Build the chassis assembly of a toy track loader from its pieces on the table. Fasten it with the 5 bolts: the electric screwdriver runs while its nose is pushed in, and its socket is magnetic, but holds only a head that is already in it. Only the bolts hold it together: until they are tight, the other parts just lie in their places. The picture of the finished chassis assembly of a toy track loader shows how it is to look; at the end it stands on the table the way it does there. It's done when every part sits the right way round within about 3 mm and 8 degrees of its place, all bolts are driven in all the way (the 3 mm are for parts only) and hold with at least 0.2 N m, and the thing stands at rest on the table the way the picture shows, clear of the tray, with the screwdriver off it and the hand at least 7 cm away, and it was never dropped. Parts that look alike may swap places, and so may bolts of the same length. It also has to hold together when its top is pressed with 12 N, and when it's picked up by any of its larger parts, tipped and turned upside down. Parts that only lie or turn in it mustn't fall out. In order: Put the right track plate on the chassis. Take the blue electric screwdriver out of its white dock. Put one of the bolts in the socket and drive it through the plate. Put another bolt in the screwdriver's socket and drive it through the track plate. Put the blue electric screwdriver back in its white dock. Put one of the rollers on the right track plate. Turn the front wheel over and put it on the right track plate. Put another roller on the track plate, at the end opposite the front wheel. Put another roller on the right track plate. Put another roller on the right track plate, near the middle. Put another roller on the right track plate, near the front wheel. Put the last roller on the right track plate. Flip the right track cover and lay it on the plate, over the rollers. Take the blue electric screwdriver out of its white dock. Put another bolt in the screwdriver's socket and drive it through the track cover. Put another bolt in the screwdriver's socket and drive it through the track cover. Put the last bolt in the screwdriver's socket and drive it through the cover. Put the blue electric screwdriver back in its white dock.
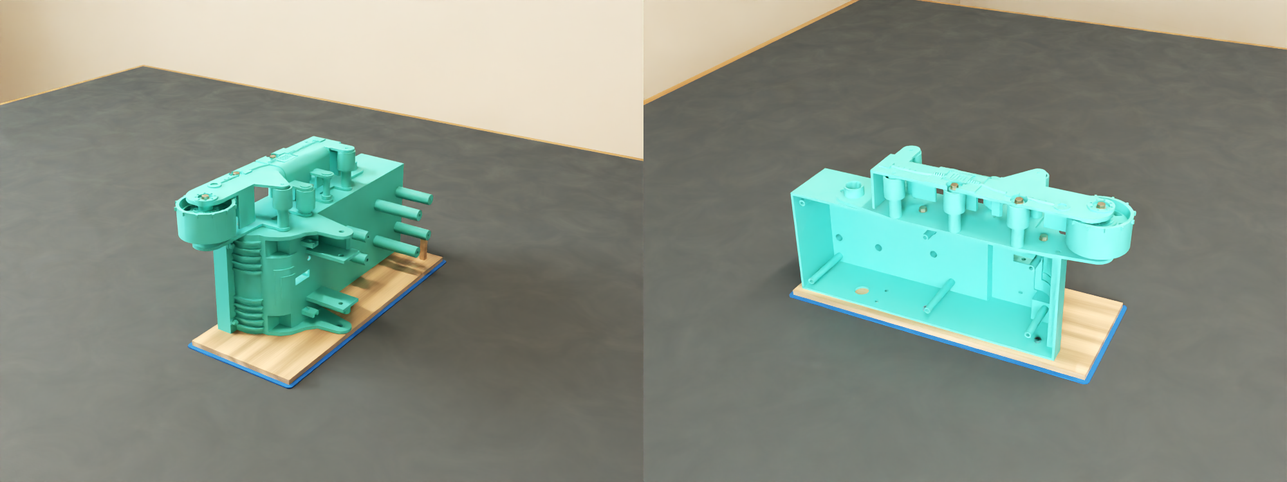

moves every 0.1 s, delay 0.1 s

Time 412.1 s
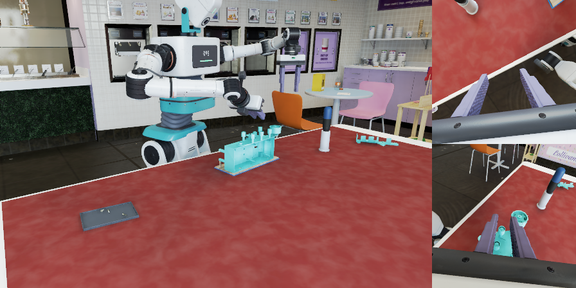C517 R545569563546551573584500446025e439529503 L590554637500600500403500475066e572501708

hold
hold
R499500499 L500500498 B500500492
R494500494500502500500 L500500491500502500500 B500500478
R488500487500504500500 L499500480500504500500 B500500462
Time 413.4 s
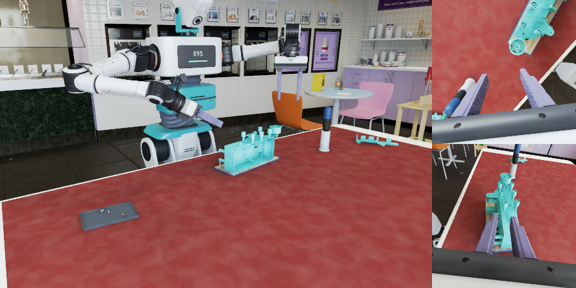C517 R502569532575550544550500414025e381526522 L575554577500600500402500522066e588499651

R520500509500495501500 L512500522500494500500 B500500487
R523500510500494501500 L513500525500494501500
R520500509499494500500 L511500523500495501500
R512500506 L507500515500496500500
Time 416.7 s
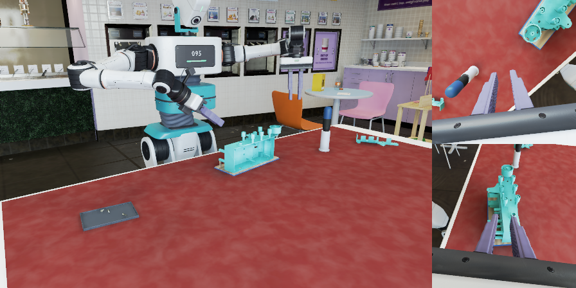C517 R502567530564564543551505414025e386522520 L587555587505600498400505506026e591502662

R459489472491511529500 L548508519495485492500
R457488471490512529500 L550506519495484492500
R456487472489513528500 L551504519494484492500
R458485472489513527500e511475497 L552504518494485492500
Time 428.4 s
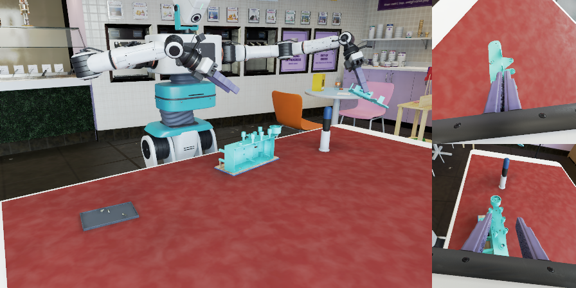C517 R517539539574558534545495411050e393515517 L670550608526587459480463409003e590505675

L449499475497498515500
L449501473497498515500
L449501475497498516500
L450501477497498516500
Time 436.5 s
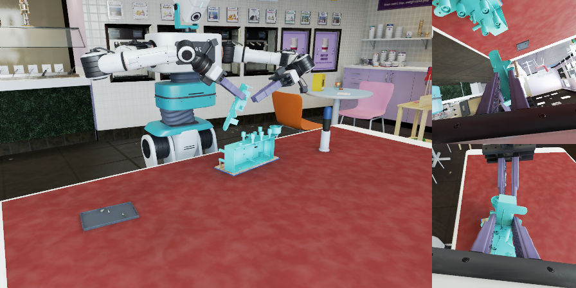C517 R524545542571562534535511407033e402514515 L538548547422549460535481408018e590517648

R505509501516517515500 L531504528485515480500
R506510501517519516500 L531504530485517479500
R506510501517521516500 L530505529485518479500
R506509502517521516500e517487498 L529505528486519480500
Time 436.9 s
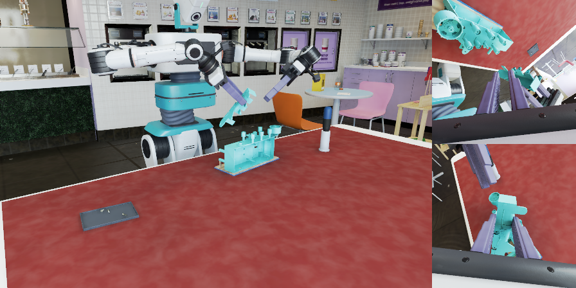C517 R526549542565568533509536407033e408511514 L550549558429561464508456410018e591514657

R506509502516522516500 L529504529487520480500
R505509502515522516500 L529504529487521481500
R505509502515523516500 L529504527488521482500
R506510502514523516500 L527504525490520483500
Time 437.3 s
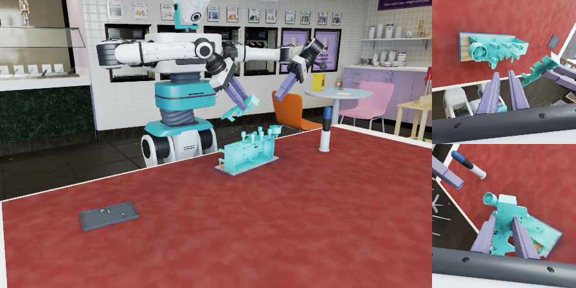C517 R529553544556577530463556426033e415506514 L565552573441575470462442428018e591512665

R506510502513524515500 L523503521493517486500
R506510502513525515500 L518501516495514489500
R505510502512525515500 L512501510496510493500
R506510501511525514500 L507501506498506496500
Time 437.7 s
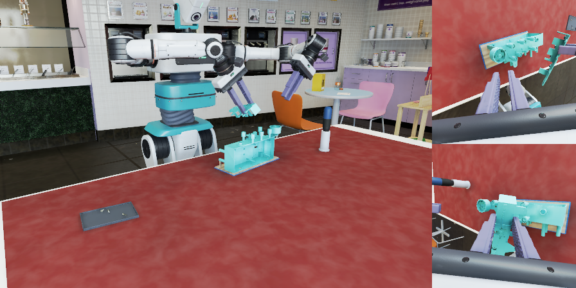C517 R531557544549583527431556454033e424502514 L573553581450583474437445445018e591510670

R506510501510525514500 L503501503
R505510502510526514500 L501500501
R506509502509527514500
R506509502509527514500
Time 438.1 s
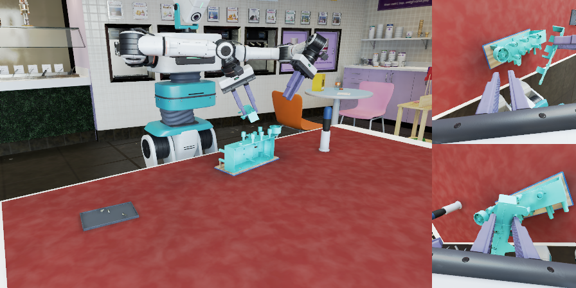C517 R534562545539589523408540499033e433499516 L575553583452584475432446450018e591510671

R506509502508527513500e521490508
R506509501507527513500 Le500496501
R506509501506528512500
R505510501505527511500
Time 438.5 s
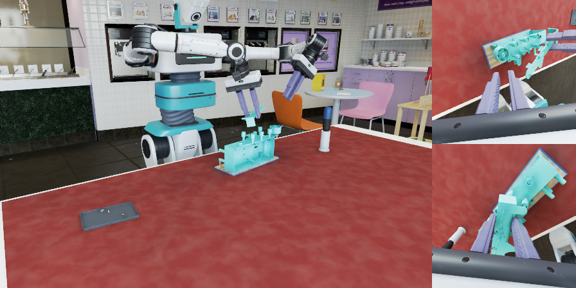C517 R537566546529594520411518541033e443495520 L575553583452584476432446450018e591510671

R504511501504523510500
R503510501504519508500
R502510501503514506500
R501509500501509504500
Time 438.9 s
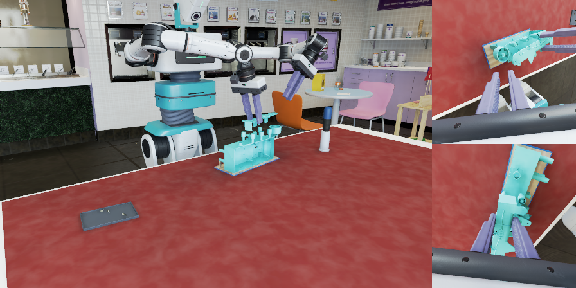C517 R539571546522596518428503569033e450493523 L575553583452584476432446450018e591509671

R501506500500505502500
R501504500
hold
hold
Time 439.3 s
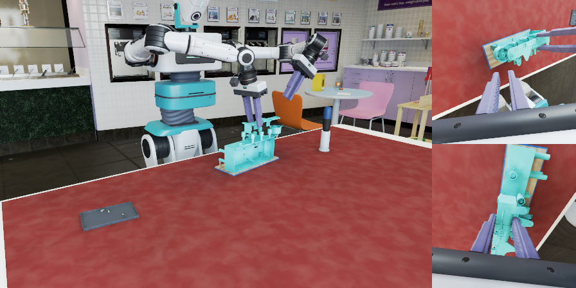C517 R539574546520597517433501574033e452494524 L575553583452584475432446450018e591509671

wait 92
R500501500
R500502500501500501500
R499504500
R500505501
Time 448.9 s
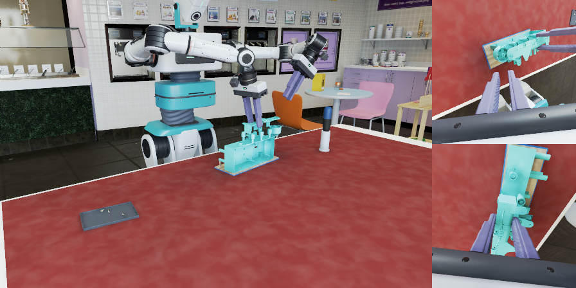C517 R539574546519597517433500574033e453495525 L575553583452584475432446450018e591509671

R500505501
R500505500
R500505500
R500505500
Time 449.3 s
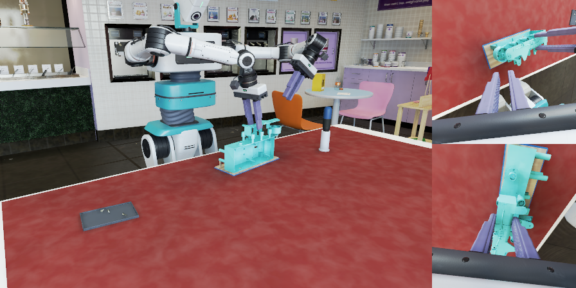C517 R539576547519597517433500574033e453496524 L575553583452584475432446450018e591509671

R500506500
R500506500
R500505500
R500505500
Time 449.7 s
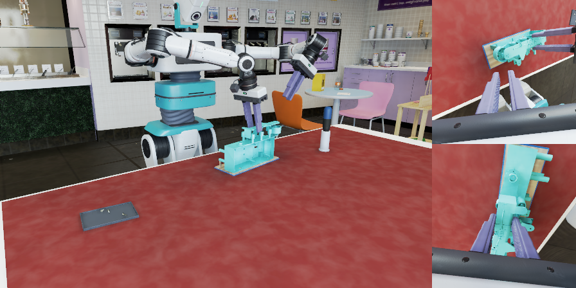C517 R539579547519597517433500574033e453497524 L575553583452584475432446450018e591509671

R500506500
R500505500
R500505500
R500504500
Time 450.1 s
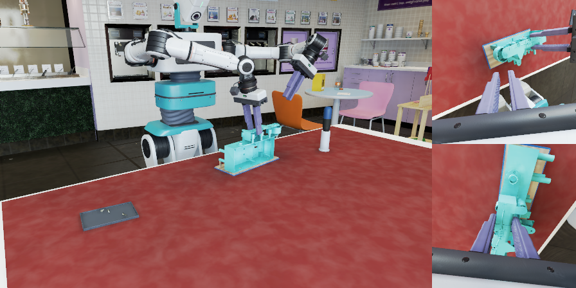C517 R539581546519597517433500574033e454498524 L575553583452584475432446450018e591509671

R500503500
R500502500
hold
R500501500
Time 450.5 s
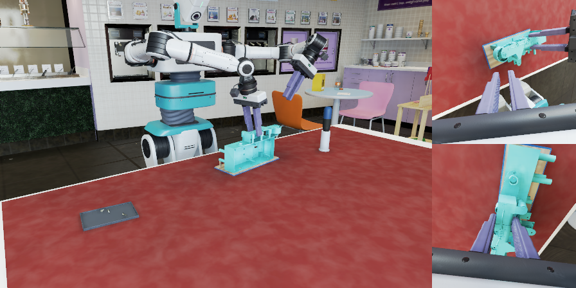C517 R539583546519597518433500574033e454499524 L575553583452584475432446450018e591509671

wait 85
R500501500500500500514
R500501500500500500509
hold
hold
hold
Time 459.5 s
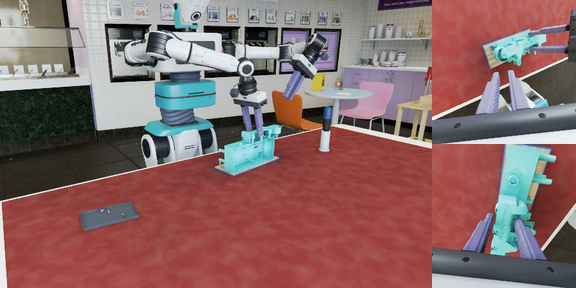C517 R538583547519597518432500574042e454499524 L575553583452584475432446450018e591509671

hold
R501499499 L503501500500500499540
R500496499 L508501501501500497540
R499490499 L515502503502500495540
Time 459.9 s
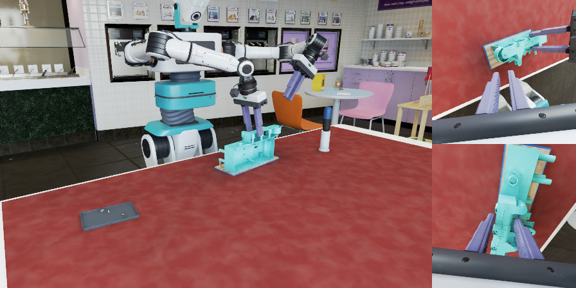C517 R539583546519597518433500574042e454499524 L576553583452584475432447450018e591509671

R497484498500501500500 L523503505503500493540
R494478495500503501500 L532505508505500491519
R490472490500504502500 L541507510506500489500
R484470486501506502500 L547508511507500486500
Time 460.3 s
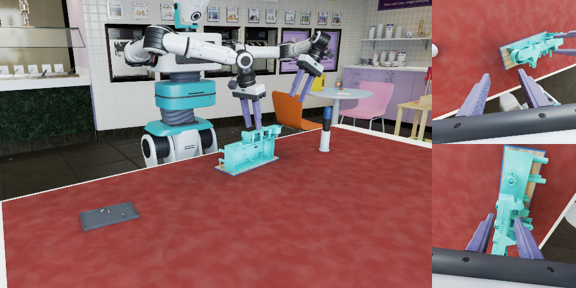C517 R537574545519597517435499576042e451495524 L588555586463591481426459447061e591508669

R478470483501509503500 L551507513507500485500
R473473478501510503468 L550506512507500485500
R469479473501511503500 L548507511507500485500
R464487469501512504500 L542507509507500486500
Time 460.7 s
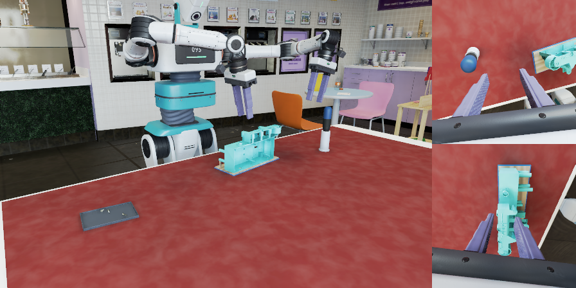C517 R526562536518597515446496584042e442488521 L610558591483598491420481444064e592506665

R460493468501512504500 L535505507506500488500
R459497467500512504500 L526504506504500491500
R459500466500512504500 L517502503502500494500
R459501465501512504500 L510501501501500496500
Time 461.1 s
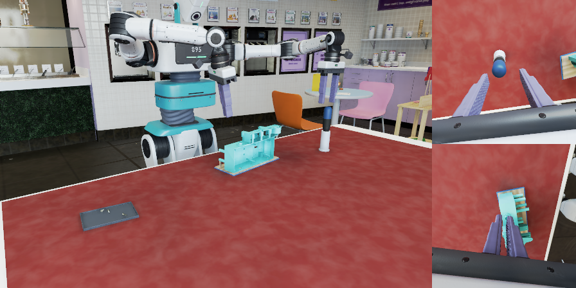C517 R509559521515598513463494593010e426485518 L623560594498600499418498443064e592505661

R458502465501512504500
R458501465500512504500
R458499466499512504500 L500500501
R458499466500512503500
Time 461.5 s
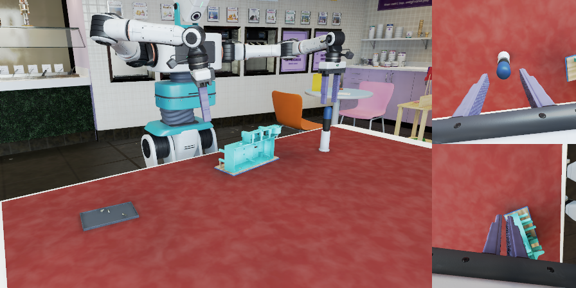C517 R491559505513599511481491598010e411487517 L625560594500600500418500443064e592505661

R459499466500512503500
R459499465500512503500
R459500466499512503500e481500505
R459501467499512504500 Le500497499
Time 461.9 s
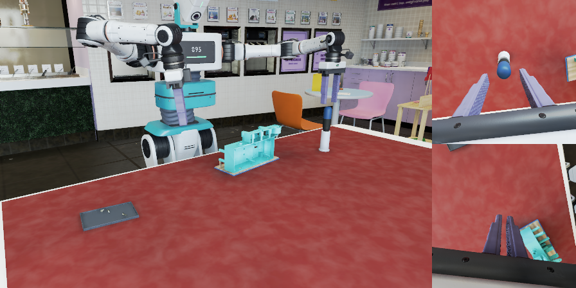C517 R472559489511599509500491600010e400488518 L625560595500600500418500443064e592505661

R460500467499512503500
R459501465499512503500
R458501465500513503500
R460502466500513503500
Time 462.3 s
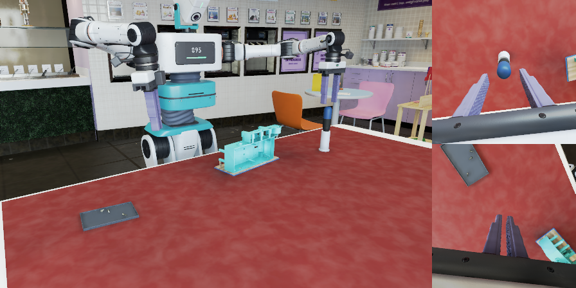C517 R454559474508599507520492598010e393489519 L625560595500600500418500443064e592504661

R461505467499512503500
R465511470498512503500
R470519474498512503500
R476529479499512502500
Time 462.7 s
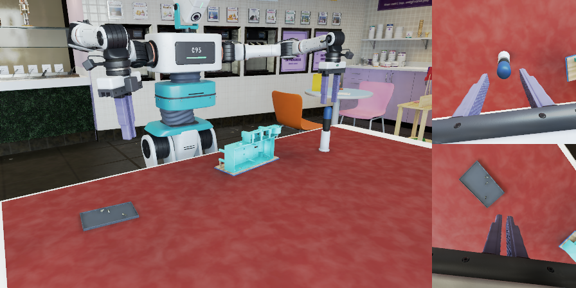C517 R438563460505600505538494592010e392492519 L625560595500600500418500443064e592504661

R483539483499512502500
R486545487498513502500
R488549491498513502500
R489550493498512502500
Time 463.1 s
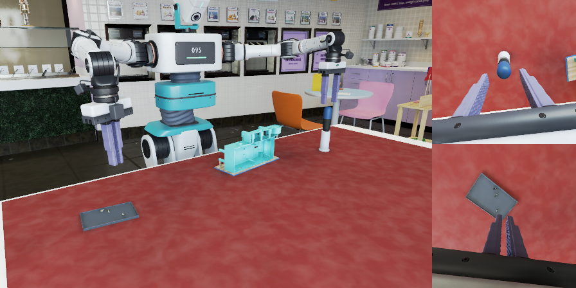C517 R431578454503600503553496585010e394499517 L625560595500600500418500443064e592504661

R491549492498511502500e511518496
R493543492498510502500
R494536494499509501500
R495527495499507501500
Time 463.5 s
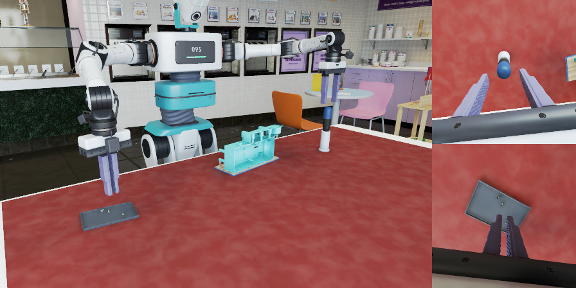C517 R426601450500600501568499573010e398508516 L625560595500600500418500443064e592504661

R497517496499504500500
R498509498499502500500
R499504499
hold
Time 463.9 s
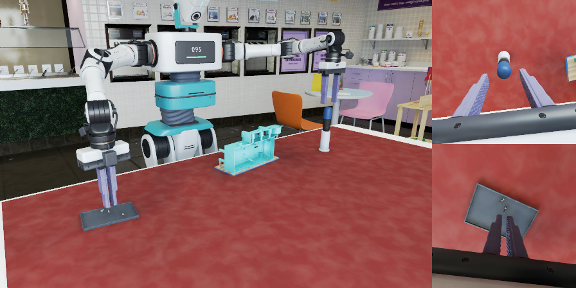C517 R425608449500600500573500569010e402513515 L625560595500600500418500443064e592504661

hold
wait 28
L500501500
L500506500
L501514500
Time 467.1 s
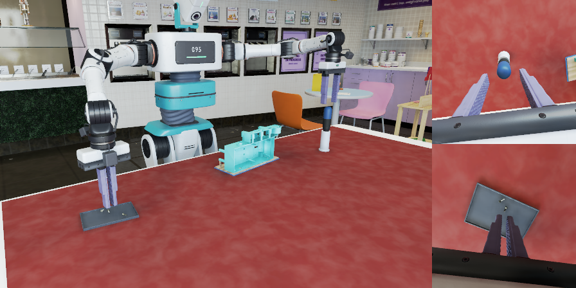C517 R425608449500600500573500569010e402513515 L625561595500600500418500443064e592504661

L500525501
L499535501
L499539501
L500539500
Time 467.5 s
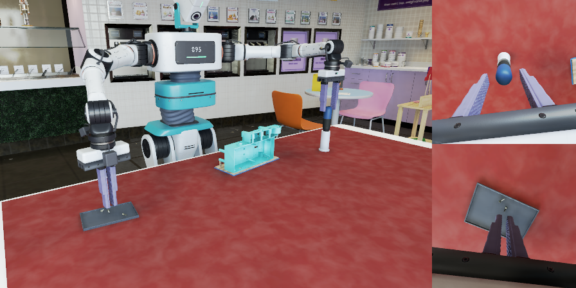C517 R425608449500600500573500569010e402513515 L625571595500600500418500443064e592508662

L500534500
L500526499
L501516499500500500500
L501509499
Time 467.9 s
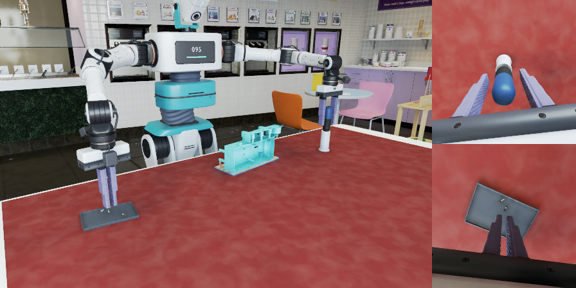C517 R425608449500600500573500569010e402513515 L625586595500600500418500443064e591513662

L500504500
hold
hold
L500500500500500500460
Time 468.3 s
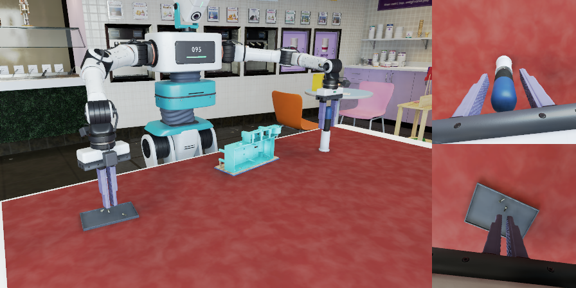C517 R425608449500600500573500569010e402513515 L625588595500600500418500443064e591514661

L500500500500500500460
L500500500500500500460
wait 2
L500500500500500500460
L500500500500500500490
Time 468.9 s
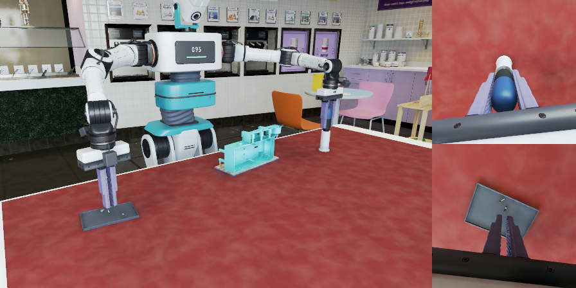C517 R425608449500600500573500569010e402513515 L625588595500600500418500443034e591514661

L500500500500500500490
L500500500500500500490
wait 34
R499502501500501500500
R499504501
R498508502500502500500
R498512503500503500500
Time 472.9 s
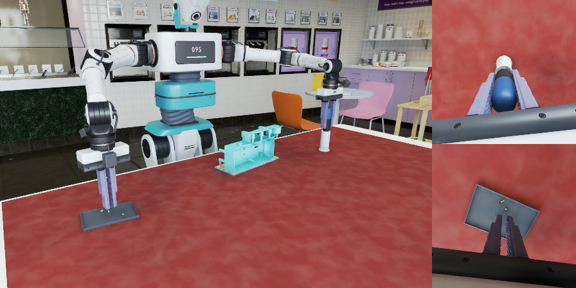C517 R424609449500600500573500568010e402514515 L625588595500600500418500443034e591514661

R498512503500503500500
R499508501
R500505500
hold
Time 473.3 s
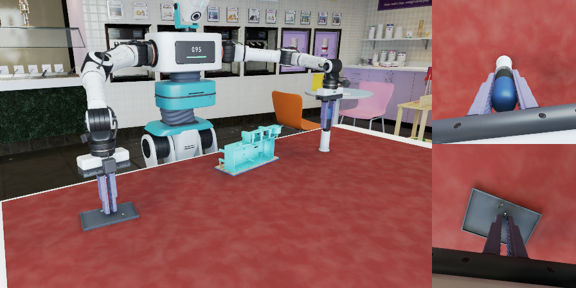C517 R424614450500600500576500565010e402516516 L625588595500600500418500443034e591514661

hold
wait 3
R500501500
R500502500
R500503500
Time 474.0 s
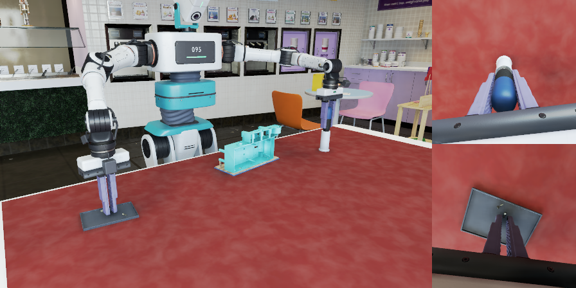C517 R424614450500600500576500565010e402516516 L625588595500600500418500443034e591514661

R500503500
R500503500
R500503500
R500504500
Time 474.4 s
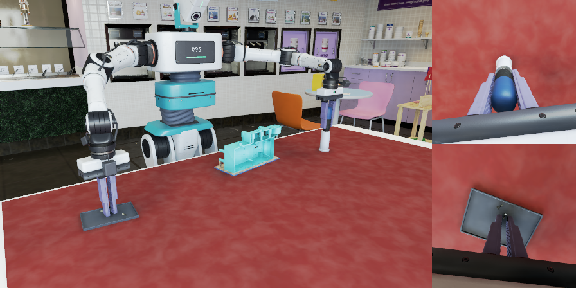C517 R424615450500600500576500565010e403517516 L625588595500600500418500443034e591514661

R500500500
hold
hold
hold
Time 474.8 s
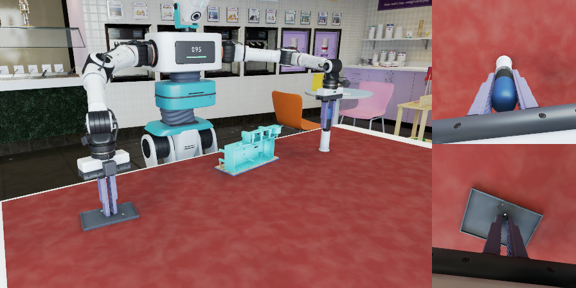C517 R424615450500600500576500565010e403517516 L625588595500600500418500443034e591514661

hold
hold
R500500500500500500497
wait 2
R500500500500500500497
hold
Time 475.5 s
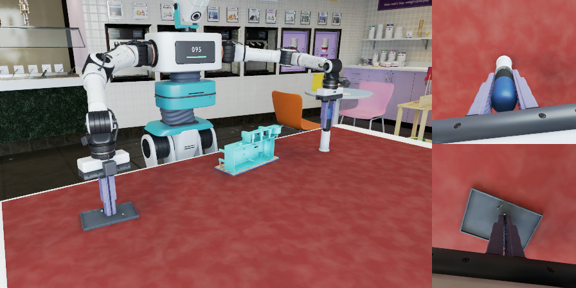C517 R424615450500600500576500565002e403517516 L625588595500600500418500443034e591514661

hold
hold
hold
R500500500500500500506
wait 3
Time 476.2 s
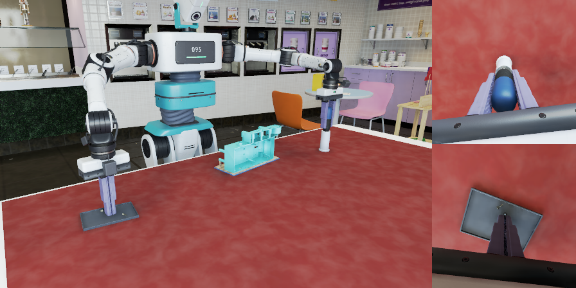C517 R424615450500600500576500565002e403517516 L625588595500600500418500443034e591514661

hold
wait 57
R500498500
R500495501
R500491502500498500500
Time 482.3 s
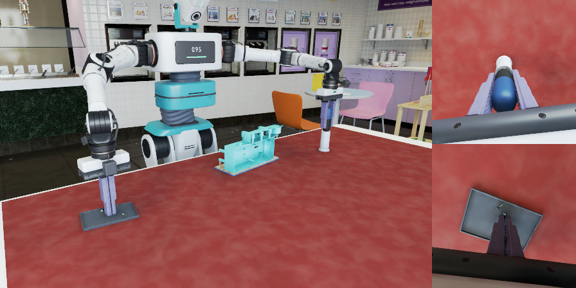C517 R424615450500600500576500565002e402517516 L625588595500600500418500443034e591514661

R501488504501496499500
R504486508502491497500
R508485511502485495500
R511486515502479494500
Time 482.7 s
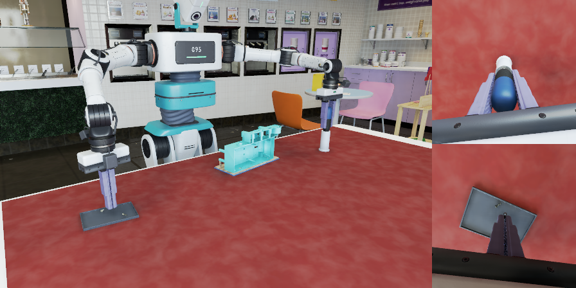C517 R425610452502600501570498571002e398513516 L625588595500600500418500443034e591514661

R514487520503475492500 L500499500
R515490523503472491500 L500496500
R515493525502471490500 L500492500
R516495526501470489500 L500485500
